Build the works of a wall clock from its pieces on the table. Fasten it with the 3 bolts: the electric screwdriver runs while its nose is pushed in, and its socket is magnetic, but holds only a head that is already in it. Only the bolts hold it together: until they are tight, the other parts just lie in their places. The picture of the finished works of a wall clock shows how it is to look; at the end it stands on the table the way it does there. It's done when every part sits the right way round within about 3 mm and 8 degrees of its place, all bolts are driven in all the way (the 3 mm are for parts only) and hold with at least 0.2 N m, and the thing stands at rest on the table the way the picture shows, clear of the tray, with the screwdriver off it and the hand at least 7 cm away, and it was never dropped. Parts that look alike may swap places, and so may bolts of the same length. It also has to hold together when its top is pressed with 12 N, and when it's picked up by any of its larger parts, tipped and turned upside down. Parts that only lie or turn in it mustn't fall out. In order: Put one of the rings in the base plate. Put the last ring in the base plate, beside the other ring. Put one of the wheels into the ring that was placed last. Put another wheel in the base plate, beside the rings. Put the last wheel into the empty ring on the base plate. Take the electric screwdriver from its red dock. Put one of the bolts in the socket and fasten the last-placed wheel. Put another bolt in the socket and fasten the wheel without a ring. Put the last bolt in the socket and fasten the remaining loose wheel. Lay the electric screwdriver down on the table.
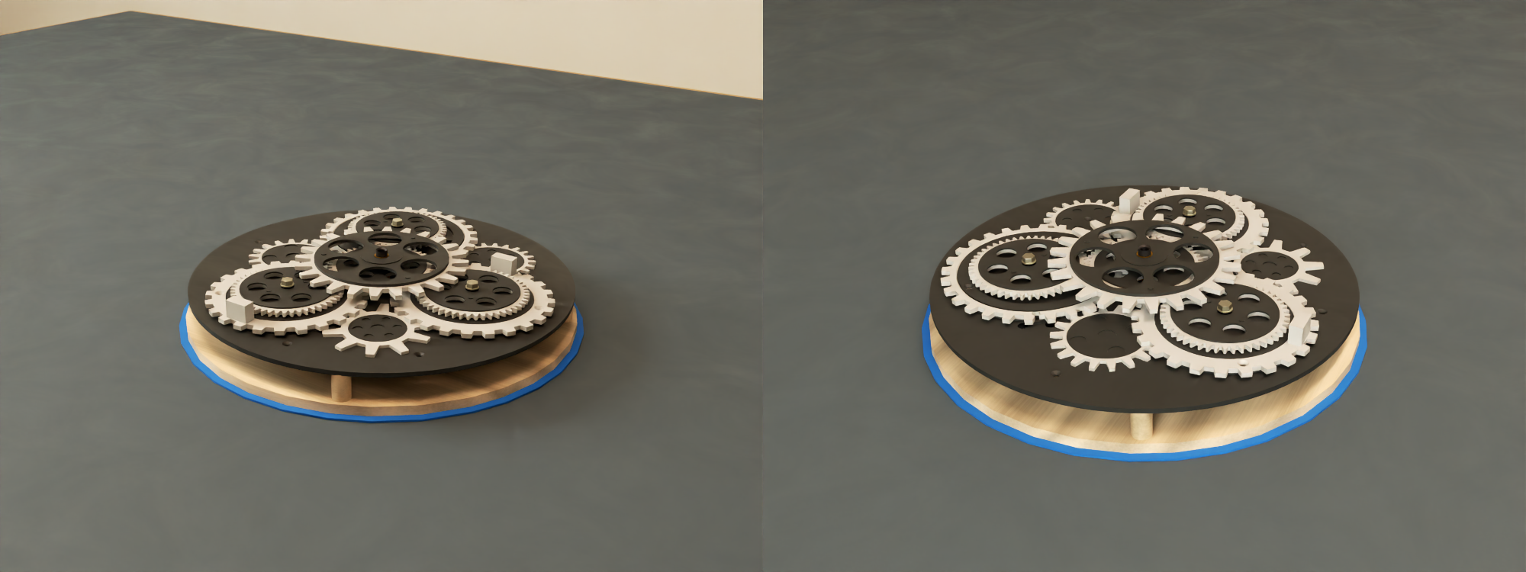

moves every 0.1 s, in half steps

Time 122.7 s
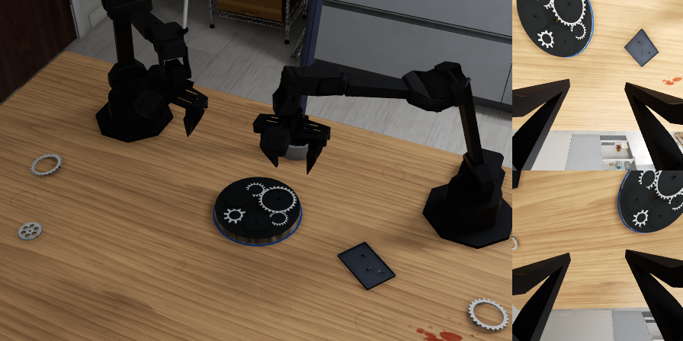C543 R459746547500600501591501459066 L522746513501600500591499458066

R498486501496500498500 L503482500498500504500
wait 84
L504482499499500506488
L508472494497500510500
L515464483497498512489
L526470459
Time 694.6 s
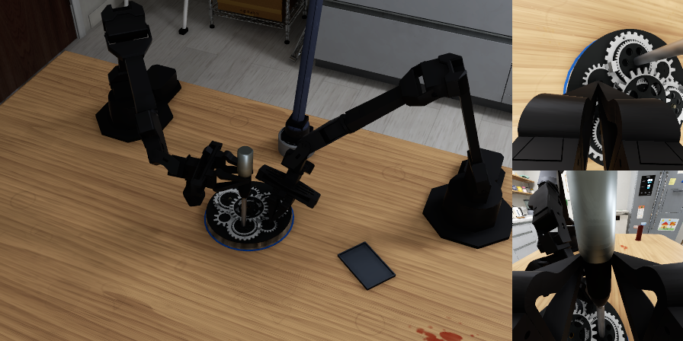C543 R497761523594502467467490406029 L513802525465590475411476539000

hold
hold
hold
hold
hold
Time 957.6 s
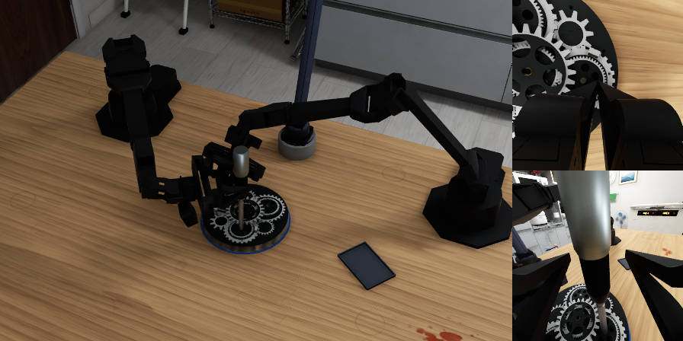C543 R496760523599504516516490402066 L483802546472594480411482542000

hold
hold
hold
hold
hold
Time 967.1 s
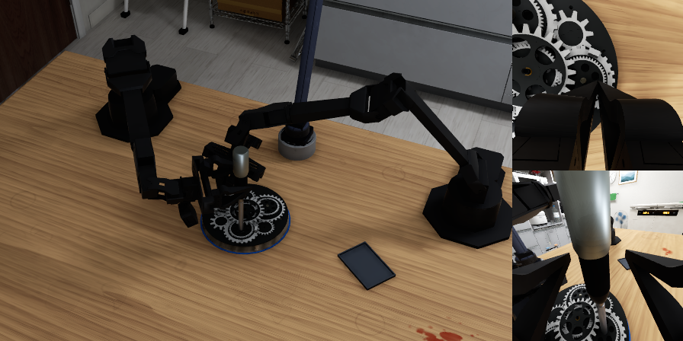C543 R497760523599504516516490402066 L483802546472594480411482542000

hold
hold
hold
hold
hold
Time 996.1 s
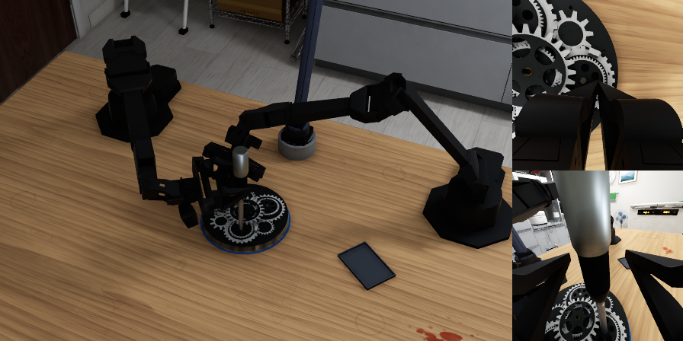C543 R497761523599504516516490402066 L483802546471594480411482542000

hold
hold
hold
hold
hold
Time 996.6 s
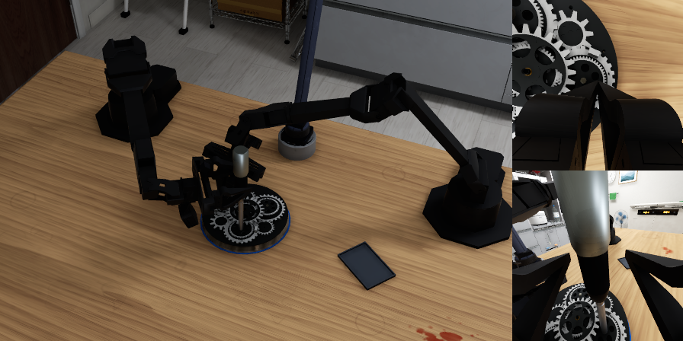C543 R497761523599504516516490402066 L483802546471594480411482542000

hold
hold
hold
hold
hold
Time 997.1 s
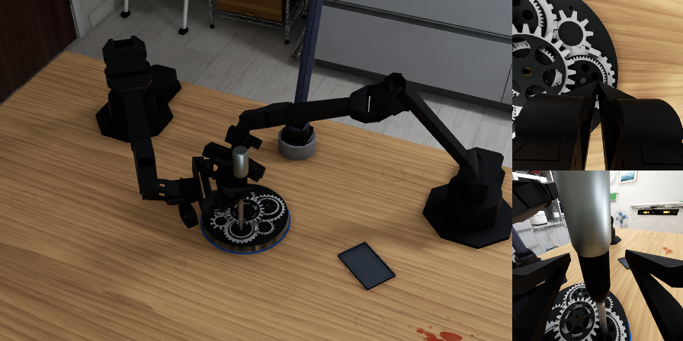C543 R497761523599504516516490402066 L483802546471594480411482542000

hold
hold
hold
hold
hold
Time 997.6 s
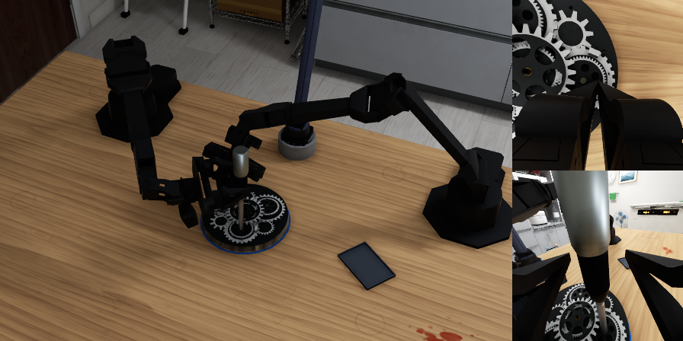C543 R497761523599504516516490402066 L483802546471594480411482542000

hold
hold
hold
hold
hold
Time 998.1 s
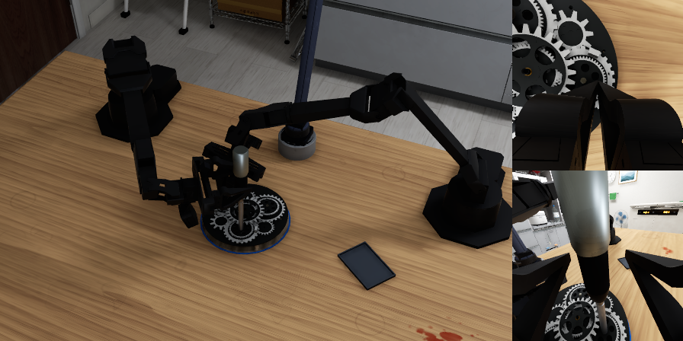C543 R497761523599504516516490402066 L483802546471594480411482542000

hold
hold
hold
hold
hold
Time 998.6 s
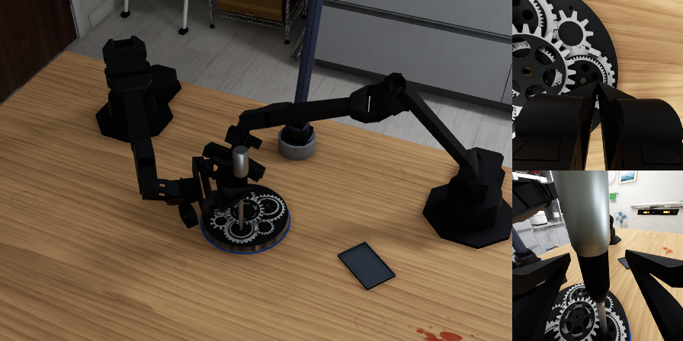C543 R497761523599504516516490402066 L483802546471594480411482542000

hold
hold
hold
hold
hold
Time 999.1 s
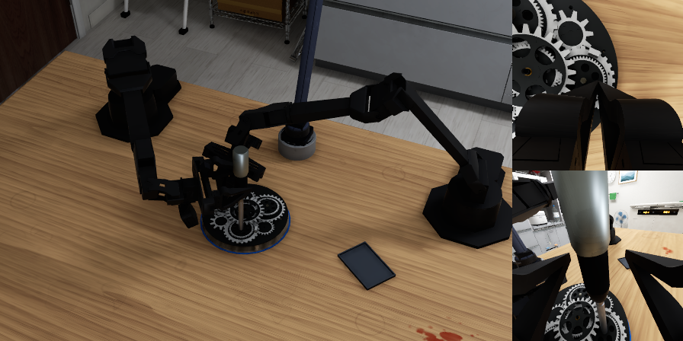C543 R497761523599504516516490402066 L483802546471594480411482542000

hold
hold
hold
hold
hold
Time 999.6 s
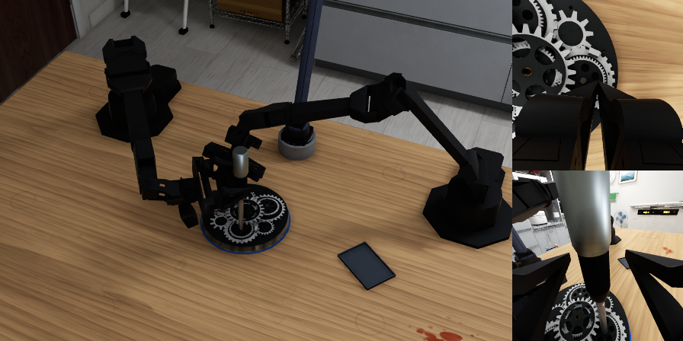C543 R497761523599504516516490402066 L483802546471594480411482542000

hold
hold
hold
hold
hold
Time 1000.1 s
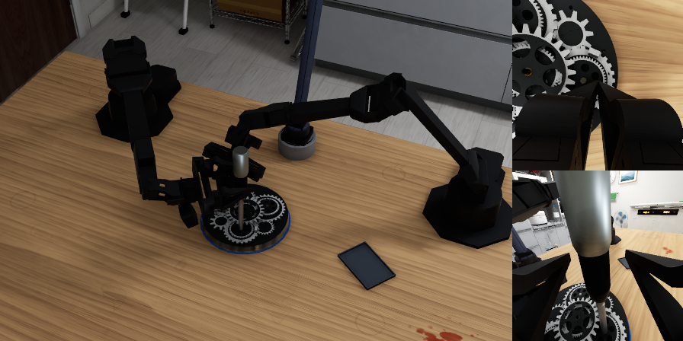C543 R497761523599504516516490402066 L483802546471594480411482542000

hold
hold
hold
hold
hold
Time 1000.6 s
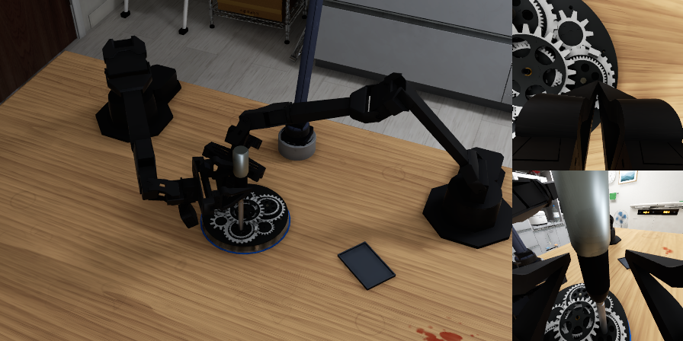C543 R497761523599504516516490402066 L483802546471594480411482542000

hold
hold
hold
hold
hold
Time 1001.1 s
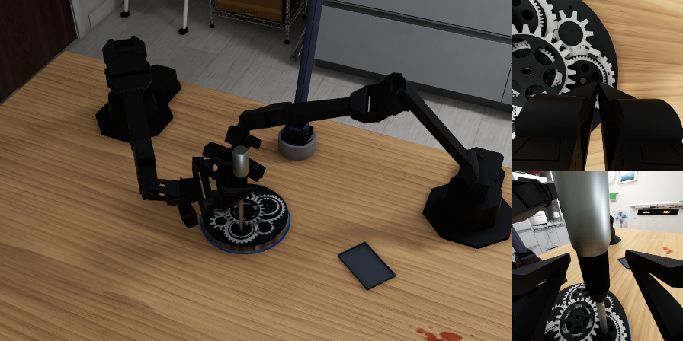C543 R497761523599504516516490402066 L483802546471594480411482542000

hold
hold
hold
hold
hold
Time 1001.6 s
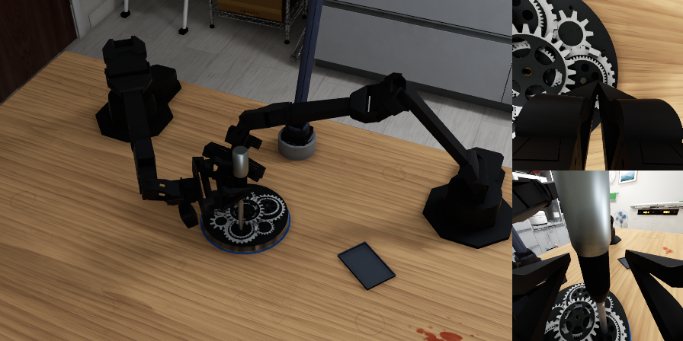C543 R497761523599504516516490402066 L483802546471594480411482542000

hold
hold
hold
hold
hold
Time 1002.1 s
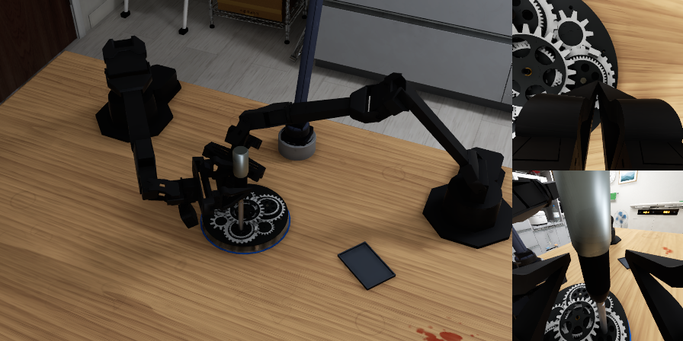C543 R497761523599504516516490402066 L483802546471594480411482542000

hold
hold
hold
hold
hold
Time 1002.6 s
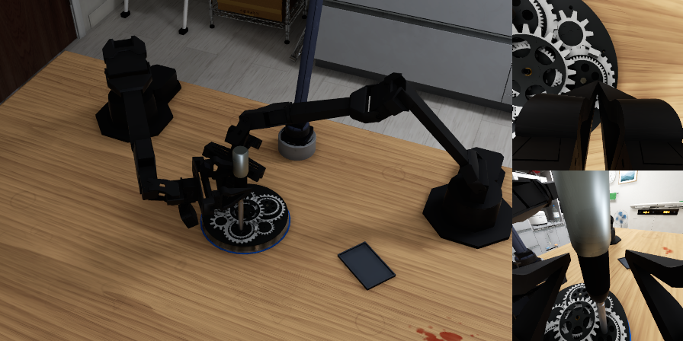C543 R497761523599504516516490402066 L483802546471594480411482542000

hold
hold
hold
hold
hold
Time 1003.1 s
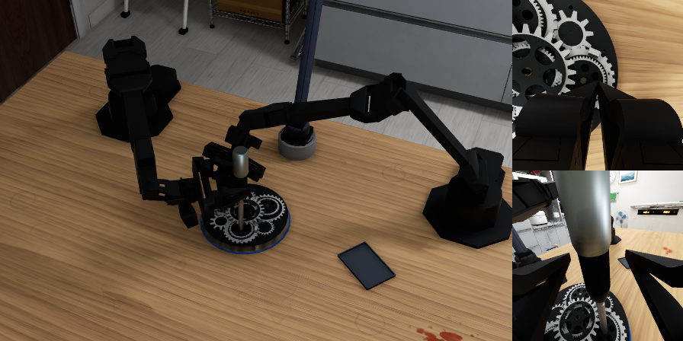C543 R497761523599504516516490402066 L483802546471594480411482542000

hold
hold
hold
hold
hold
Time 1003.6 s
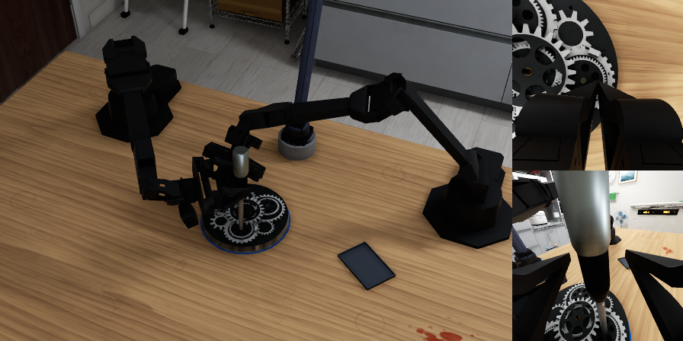C543 R497761523599504516516490402066 L483802546471594480411481542000

hold
hold
hold
hold
hold
